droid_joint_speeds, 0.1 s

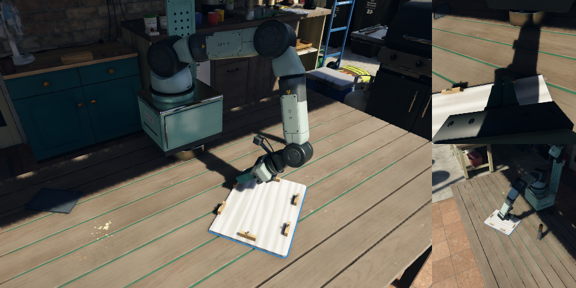R joints -32 70 -18 93 7 66 -19, 325 42 40, -63 -39 -67, -52 86 -1, 6. Camera 930 -479 697, -69 47 -55, 56 83 1

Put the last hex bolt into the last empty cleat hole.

[0.01, 0.04, 0.01, -0.03, 0.00, -0.01, 0.01, 1.00]
